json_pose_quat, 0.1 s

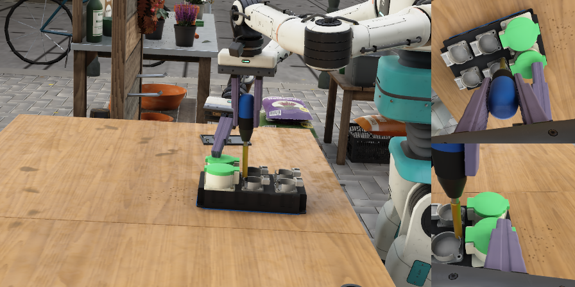R 514 128 867, 11 85 -51, 99 -13 1, 0. L 445 154 956, -4 -13 -99, 100 -9 -3, 36. Base. Camera 337 1789 1363, 10 -96 -27, -99 -12 6
{"right": {"position": [0.514, 0.128, 0.867], "rotation": [0.322, -0.651, -0.577, -0.373], "gripper": 0.000}, "left": {"position": [0.445, 0.154, 0.956], "rotation": [0.033, 0.735, 0.675, -0.058], "gripper": 0.036}, "base": [0.000, 0.000, 0.000]}

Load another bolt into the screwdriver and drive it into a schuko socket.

{"right": {"position": [0.508, 0.125, 0.842], "rotation": [0.312, -0.661, -0.586, -0.351]}, "left": {"position": [0.445, 0.163, 0.957], "rotation": [0.022, 0.577, 0.813, -0.072], "gripper": 0.026}}
